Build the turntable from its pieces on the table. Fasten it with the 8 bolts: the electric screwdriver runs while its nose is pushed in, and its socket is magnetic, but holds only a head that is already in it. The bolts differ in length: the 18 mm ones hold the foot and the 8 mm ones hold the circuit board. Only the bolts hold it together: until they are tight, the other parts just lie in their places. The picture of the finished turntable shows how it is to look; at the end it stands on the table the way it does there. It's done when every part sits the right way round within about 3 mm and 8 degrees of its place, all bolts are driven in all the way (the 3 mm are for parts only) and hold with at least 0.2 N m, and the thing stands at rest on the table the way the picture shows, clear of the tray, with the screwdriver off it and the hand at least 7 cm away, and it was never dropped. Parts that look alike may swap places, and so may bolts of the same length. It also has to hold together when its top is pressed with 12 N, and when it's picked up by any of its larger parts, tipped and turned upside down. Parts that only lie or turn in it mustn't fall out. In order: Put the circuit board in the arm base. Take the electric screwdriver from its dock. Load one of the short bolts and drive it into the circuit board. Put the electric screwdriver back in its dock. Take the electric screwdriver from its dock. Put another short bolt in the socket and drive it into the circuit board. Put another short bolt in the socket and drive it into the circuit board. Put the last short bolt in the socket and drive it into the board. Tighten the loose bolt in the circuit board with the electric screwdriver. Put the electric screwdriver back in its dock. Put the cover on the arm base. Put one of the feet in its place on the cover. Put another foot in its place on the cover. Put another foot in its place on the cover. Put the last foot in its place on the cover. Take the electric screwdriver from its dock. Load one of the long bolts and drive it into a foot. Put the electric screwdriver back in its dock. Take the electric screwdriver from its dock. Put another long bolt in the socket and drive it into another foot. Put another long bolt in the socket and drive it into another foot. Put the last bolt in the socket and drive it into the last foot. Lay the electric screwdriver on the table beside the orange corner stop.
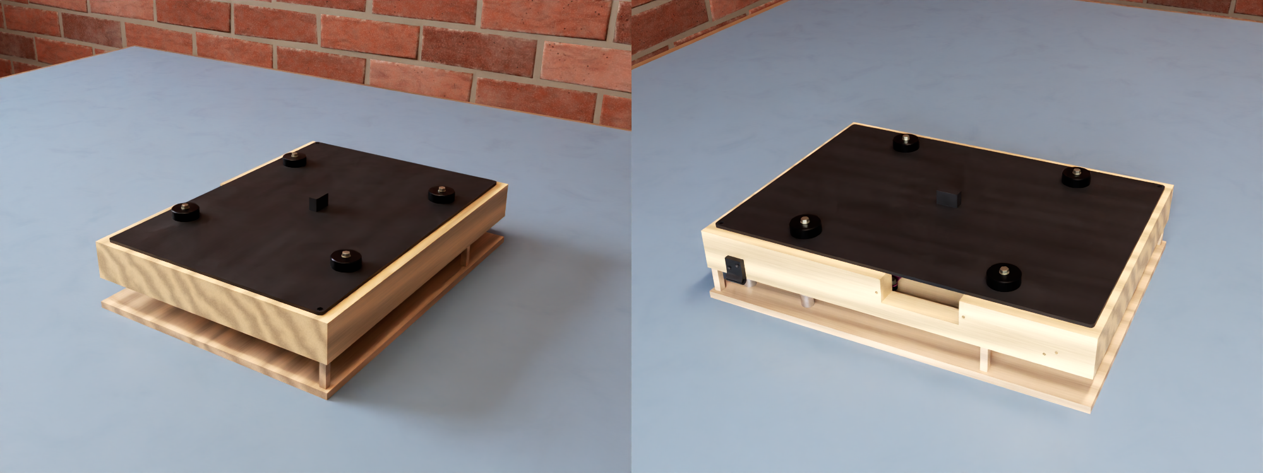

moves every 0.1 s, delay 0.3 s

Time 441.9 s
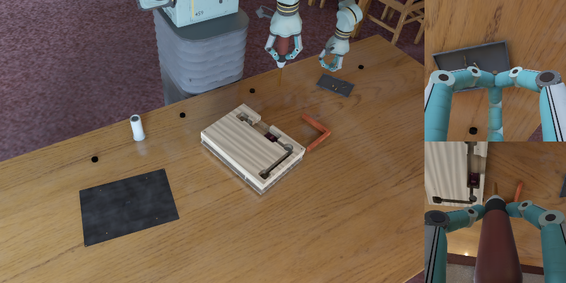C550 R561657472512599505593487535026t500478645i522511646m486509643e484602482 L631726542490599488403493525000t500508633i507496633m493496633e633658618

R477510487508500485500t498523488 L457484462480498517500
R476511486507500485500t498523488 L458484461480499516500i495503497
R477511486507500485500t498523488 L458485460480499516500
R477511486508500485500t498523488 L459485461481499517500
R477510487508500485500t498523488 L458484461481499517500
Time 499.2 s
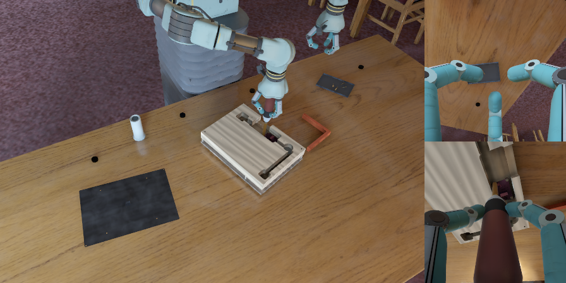C550 R554703454501600499599499489026t500478645i522510645m487509643e484629470 L608683517499600500401499517034t500525633i522487633m478487633e633635582

Rt498523488i469481479
Rt498523488
Rt498523488
Rt498523488
Rt498523488
Rt498523488
R499499501t498523488
R499501501t498523488
R499502501t498523488
Rt498523488
Rt498523488
Rt498523488
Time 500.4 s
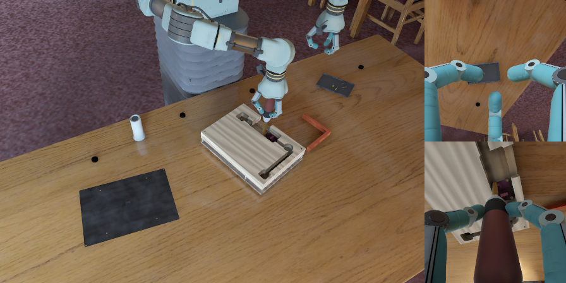C550 R554703454501600499599499489026t500478645i522510645m487510643e484629470 L608683517499600500401499517034t500525633i522487633m478487633e633635582

Rt498523488
Rt498523488
Rt498523488
Rt498523488
Rt498523488
Rt498523488
Rt498523488
Rt498523488
Rt498523488
R498503501t498523488
R498506501t498523488
R498508501t498523488
R498508501t498523488
R498508501t498523488
R498509501t498523488
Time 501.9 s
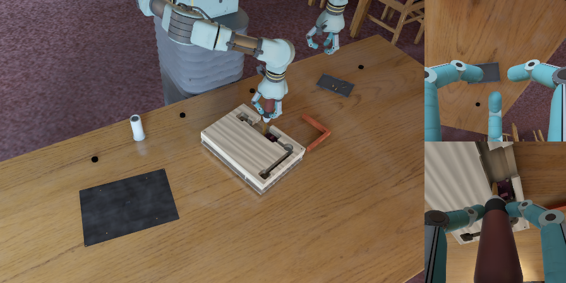C550 R554703454501600499599499489026t500478645i522510645m487510643e484630470 L608683517499600500401499517034t500525633i522487633m478487633e633635582

R498508501t498523488
R498509501t498523488
R498510501t498523488
Rt498523488
R498511501i467483478m522485483
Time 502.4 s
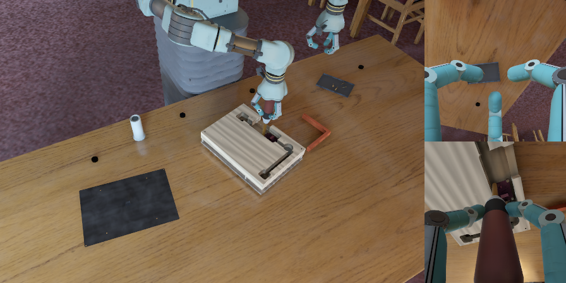C550 R554705454501600499599499489025t500478645i522510645m487510642e485631470 L608683517499600500401499517034t500525633i522487633m478487633e633635582

hold
R498511501
Rm519483484
R499511503
hold
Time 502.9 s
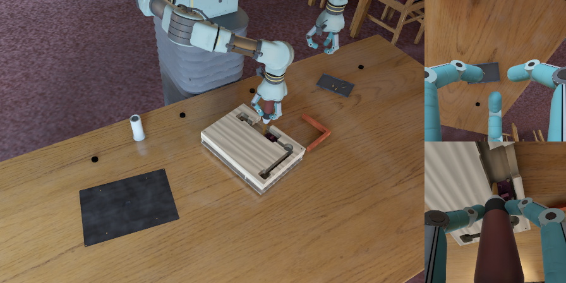C550 R554705454501600498599498490026t500478644i525507645m490512642e485631470 L608683517499600500401499517034t500525633i522487633m478487633e633635582

hold
hold
R498512501
hold
R498511501
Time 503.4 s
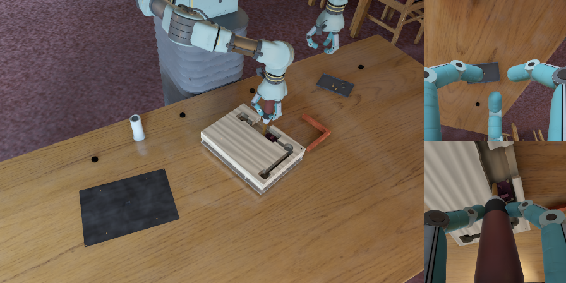C550 R554705454501600499599499489025t500478644i522510645m487510642e485631470 L608683518499600500401499517034t500525633i522487633m478487633e633635582

hold
hold
hold
hold
hold
